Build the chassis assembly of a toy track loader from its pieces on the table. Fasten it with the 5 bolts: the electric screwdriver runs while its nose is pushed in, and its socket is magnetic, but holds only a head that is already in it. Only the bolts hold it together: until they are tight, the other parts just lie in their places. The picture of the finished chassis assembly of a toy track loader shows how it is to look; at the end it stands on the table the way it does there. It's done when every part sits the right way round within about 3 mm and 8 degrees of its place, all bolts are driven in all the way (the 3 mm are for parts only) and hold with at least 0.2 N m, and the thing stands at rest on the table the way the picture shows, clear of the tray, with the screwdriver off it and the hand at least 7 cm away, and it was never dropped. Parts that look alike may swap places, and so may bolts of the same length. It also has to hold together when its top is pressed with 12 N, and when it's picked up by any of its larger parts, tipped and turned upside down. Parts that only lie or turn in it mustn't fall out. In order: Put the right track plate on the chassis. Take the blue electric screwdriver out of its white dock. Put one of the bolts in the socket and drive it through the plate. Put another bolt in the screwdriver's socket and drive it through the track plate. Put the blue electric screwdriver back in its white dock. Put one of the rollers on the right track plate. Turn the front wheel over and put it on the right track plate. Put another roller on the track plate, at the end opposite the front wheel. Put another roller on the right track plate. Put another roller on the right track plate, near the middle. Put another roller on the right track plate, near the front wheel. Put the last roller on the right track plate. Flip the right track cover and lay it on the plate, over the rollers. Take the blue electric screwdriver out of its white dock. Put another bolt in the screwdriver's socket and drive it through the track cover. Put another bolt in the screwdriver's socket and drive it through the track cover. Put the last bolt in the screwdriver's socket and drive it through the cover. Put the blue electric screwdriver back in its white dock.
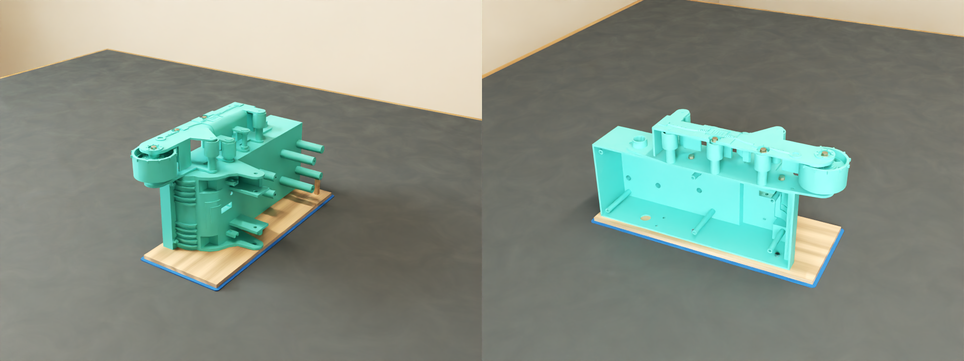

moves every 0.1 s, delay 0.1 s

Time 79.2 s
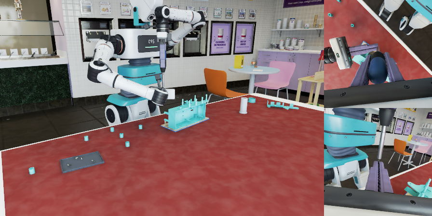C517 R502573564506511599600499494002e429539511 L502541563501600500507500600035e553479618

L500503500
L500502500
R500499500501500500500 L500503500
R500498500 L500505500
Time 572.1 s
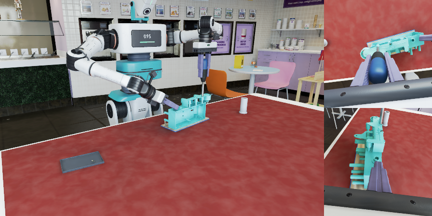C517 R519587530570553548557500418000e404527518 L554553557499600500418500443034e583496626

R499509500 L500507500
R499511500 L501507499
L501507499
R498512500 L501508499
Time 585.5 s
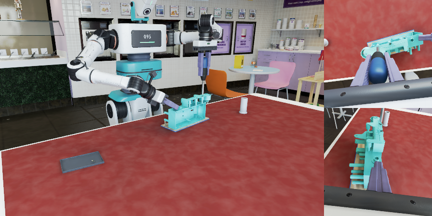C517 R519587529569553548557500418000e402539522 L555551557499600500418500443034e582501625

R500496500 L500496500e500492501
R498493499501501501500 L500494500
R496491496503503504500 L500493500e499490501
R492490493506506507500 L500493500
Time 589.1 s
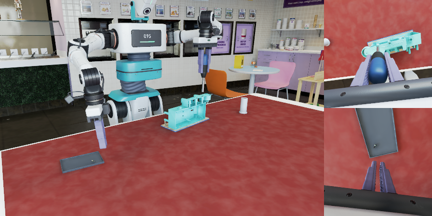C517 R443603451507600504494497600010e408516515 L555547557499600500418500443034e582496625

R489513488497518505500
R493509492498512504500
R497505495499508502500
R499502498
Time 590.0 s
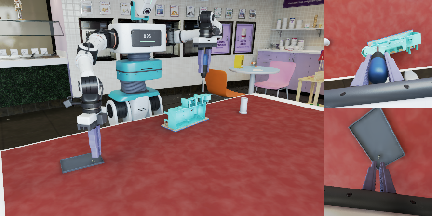C517 R439608446500600500521500598010e417521515 L555547557499600500418500443034e582496625

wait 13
R499501501
R496503502500499500500
R491507502
R489511502500498500500
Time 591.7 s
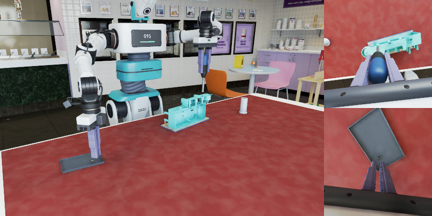C517 R438609447500600500520500598010e416521515 L555547557499600500418500443034e582496625

R490511502500498500500
R494508502
R498505501
R499502500
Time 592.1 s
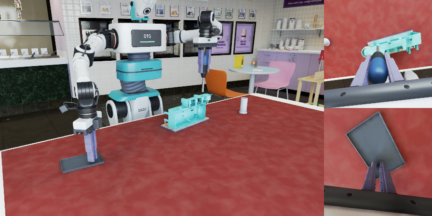C517 R434614448500600500519500598010e413522516 L555547557499600500418500443034e582496625

hold
R500500500
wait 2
R500501500
R500502500499499500500
R500502500
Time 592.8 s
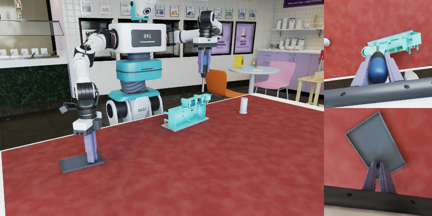C517 R434614447500600500519500598010e413523516 L555547557499600500418500443034e582496625

R499502500500500500500
R500503500
R501503500
R500504500
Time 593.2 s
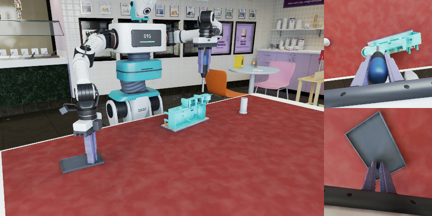C517 R434615447500600499518500598010e413523516 L555547557499600500418500443034e582496625

R500500500
hold
hold
hold
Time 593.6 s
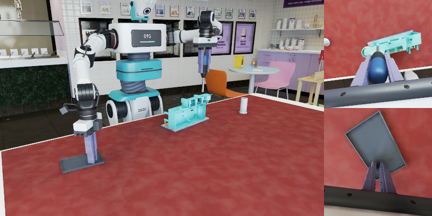C517 R434615447500600500518500598010e414523516 L555547557499600500418500443034e582496625

hold
hold
R500500500500500500497
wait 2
R500500500500500500497
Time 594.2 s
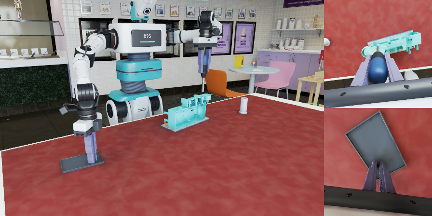C517 R434615447500600500518500598006e413523516 L555547557499600500418500443034e582496625

hold
hold
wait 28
R499499501
R498499502
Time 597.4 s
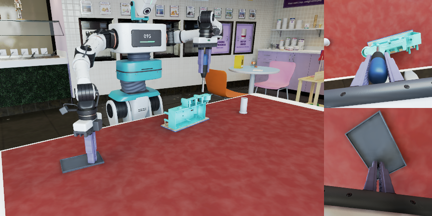C517 R434615447500600500518500598006e414523516 L555547557499600500418500443034e582496625

R496499503
R495499504
R494499505
R496500504
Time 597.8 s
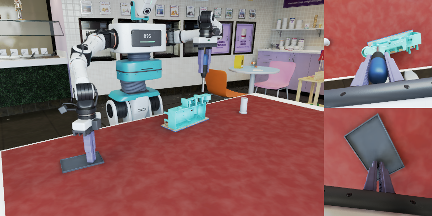C517 R432615449500600499518501598006e409522516 L555547557499600500418500443034e582496625

R498500502500500500505
R499500500500500500504
hold
hold
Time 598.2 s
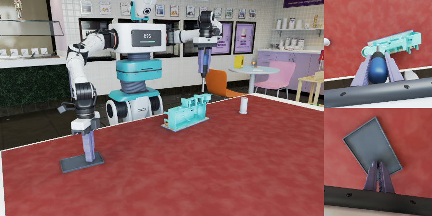C517 R431615449500600499518501598006e406521516 L555547557499600500418500443034e582496625

R500499501
R500497500
R501494499
R504492499
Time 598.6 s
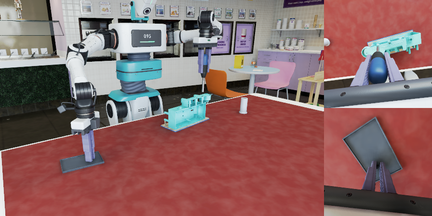C517 R431614449500600499518501598010e406521516 L555547557499600500418500443034e582496625

R506490499
R508490499
R508492499
R506494499
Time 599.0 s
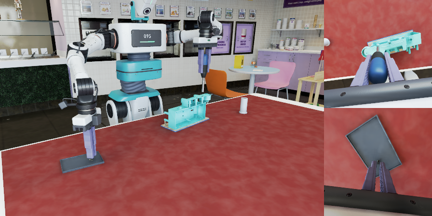C517 R434610449500600499518501598010e406519516 L555547557499600500418500443034e582496625

R504496499
R503497500
R502499500
hold
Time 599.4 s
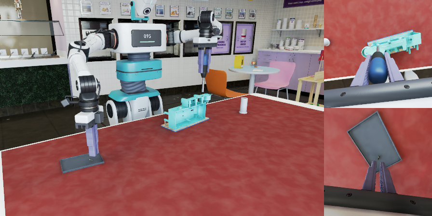C517 R436608449500600499518501598010e408518515 L555547557499600500418500443034e582496625

hold
hold
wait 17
R499503500501501500500
R498506501
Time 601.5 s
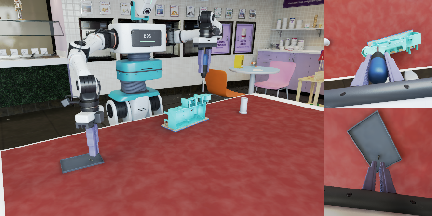C517 R436608449500600499518501598010e408518515 L555547557499600500418500443034e582496625

R498510501
R497512500
R498510500500501500500
R500506500
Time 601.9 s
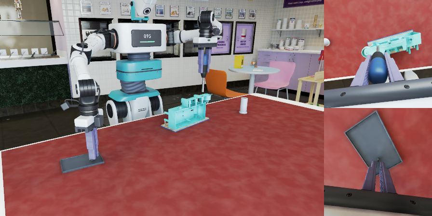C517 R435612449500600500519500598010e410521516 L555547557499600500418500443034e582496625

hold
hold
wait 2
R499500500
R499501500
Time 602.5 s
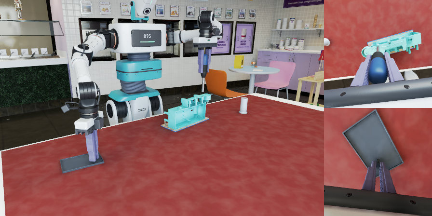C517 R435614449500600500520500598010e411522516 L555547557499600500418500443034e582496625

R499502499499500500500
R500503499
R500503500
R501503501
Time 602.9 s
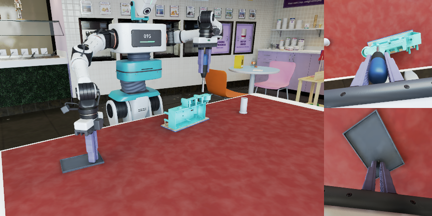C517 R435615449500600500520500598010e411522516 L555547557499600500418500443034e582496625

R500503500
R499504500
R500500500
hold
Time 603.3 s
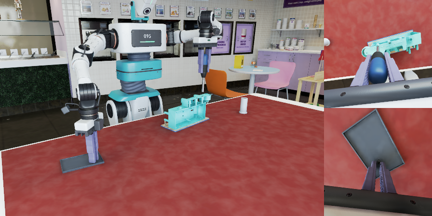C517 R435615449500600499520500598010e412523516 L555547557499600500418500443034e582496625

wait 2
R499500500
hold
R499500500500500500497
R499500500500500500506
hold
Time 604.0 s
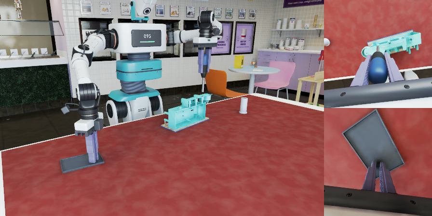C517 R435615449500600500520500598010e411523516 L555547557499600500418500443034e582496625

hold
hold
R500500501500500500497
hold
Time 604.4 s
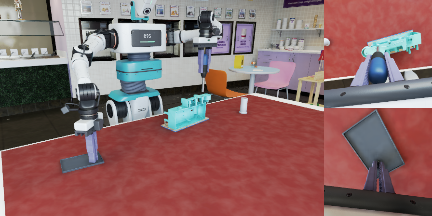C517 R435615448500600500520500598006e411523516 L555547557499600500418500443034e582496625

hold
hold
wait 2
R501500500500500500506
hold
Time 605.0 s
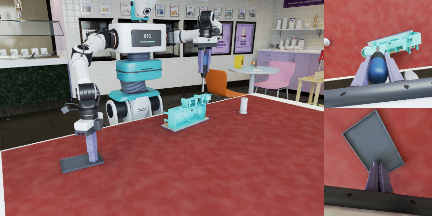C517 R435615449500600500520500598002e411523516 L555547557499600500418500443034e582496625

hold
hold
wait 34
R499499499
R499496499
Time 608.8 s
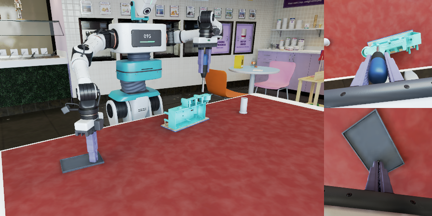C517 R435615449500600500520500598002e411523516 L555547557499600500418500443034e582496625

R501492501500498500500
R502490504500497499500
R504487508500494497500
R506483512500489495500
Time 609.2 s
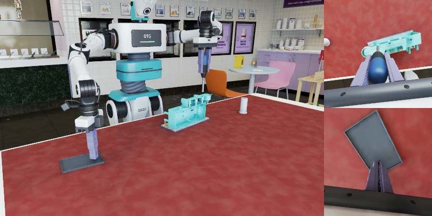C517 R435612450501600499516501599002e408520516 L555547557499600500418500443034e582496625

R510483519500483493500
R515485525499478490500
R519488530498475488500
R520491534497473488500
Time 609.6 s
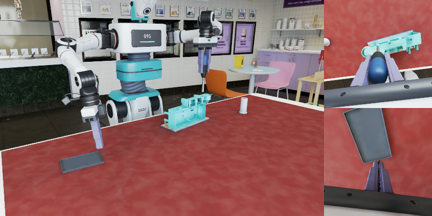C517 R441604459513599499488502599002e393515518 L555547557499600500418500443034e582496625

R521493535496472487500
R521495536495471487500
R521495536493472487500
R520495536491473487500
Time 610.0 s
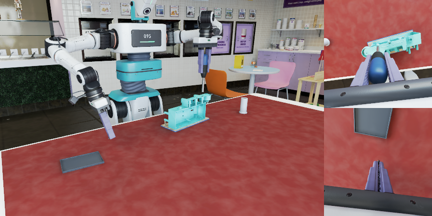C517 R450602474531595501449516585002e379514523 L555547557499600500418500443034e582496625

R520494536490473486500
R520494536489473486500
R521494535488474487500
R522494535487475487500
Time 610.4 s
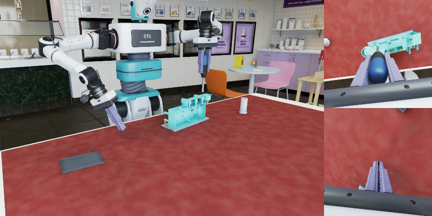C517 R458599490549587503426540553002e369514530 L555547557499600500418500443034e582496625

R521494536485476486500
R521494536484477486500
R521494536483477486500
R520494535482478486500
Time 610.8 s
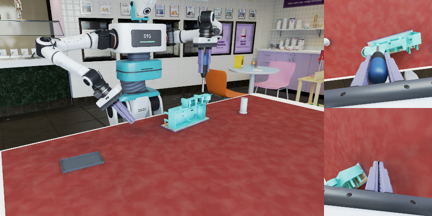C517 R468596507565576504424564512002e363514534 L555547557499600500418500443034e582496625

R519494535481480486500
R519494536480480486500
R519494535479481487500 L497499501500501500500
R518495533479483487500 L492499502500502500500
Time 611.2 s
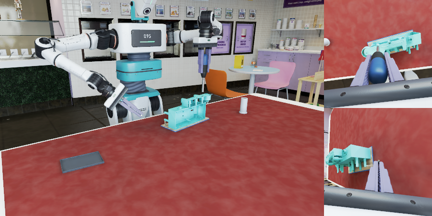C517 R476594522578562506442576470002e361514537 L555547557499600500418500443034e582496625

R517495531480486488500 L487499503500504500500
R515495527482488489500 L484499505500505500500
R514495524484489490500 L483499506500505500500
R514495523484490491500 L480499507500506500500
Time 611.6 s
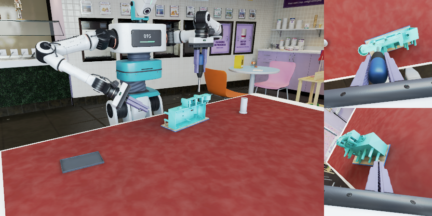C517 R483591535587549507465571439002e360519539 L549547559500600500415500448034e582496624

R513495523483491491500 L474499508500508500500
R513495523483492490500 L470499508500509500500
R514494526481492489500 L465498510500510501500
R516493531477491487500 L458497513501513501500
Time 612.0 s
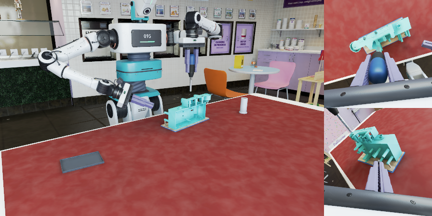C517 R489589545592537507484556419002e359530544 L537547562500600500409500459034e580495622

R517492534474491486500 L453496516501514500500
R517492533474493486500e503542542 L452497516500514500500
R518493530476494488500 L456500514500513500500
R519496526480495490500 L464504511500511500500
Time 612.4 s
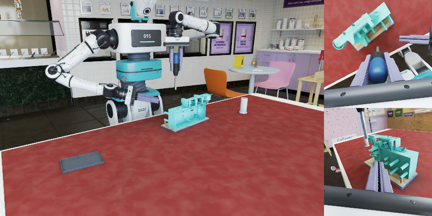C517 R496586560598520508503523403002e359548560 L516547568500600500402500479034e575494615

R518497522485497492500 L472506508500508501500
R515498516489498494500 L480507507500506501500
R512499510494498497500 L488507504500504501500
R508499505498499499500 L495506501
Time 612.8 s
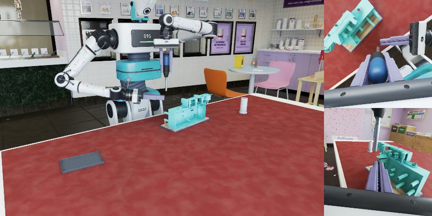C517 R504584568599511508508501400002e364560573 L505550572500600500400500491034e570494608

R505500501499500500500 L499504500
hold
hold
hold
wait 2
